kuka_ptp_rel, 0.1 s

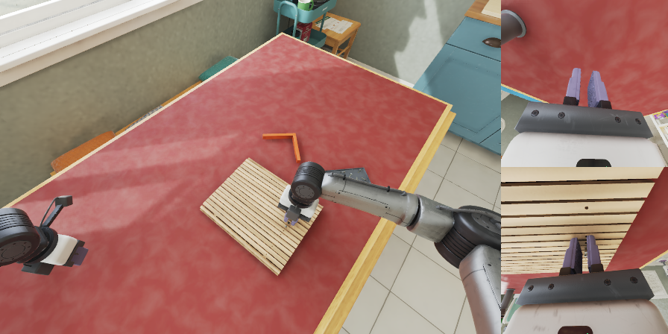R joints 63 36 -85 102 79 -82 -86, 453 -126 43, -18 10 -98, -49 -87 0, 12. L joints 64 89 -83 129 77 -76 33, 330 420 129, 0 0 -100, -15 -99 0, 16. Torso joints 385. Base. Head 0 58. Camera 229 0 680, 54 0 -84, 0 -100 0

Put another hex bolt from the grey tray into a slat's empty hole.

R: PTP_REL {A1 0.14, A2 0.06, A3 0.11, A4 0.18, A5 0.14, A6 -0.18, A7 0.10}
R: GRIP(15.2)
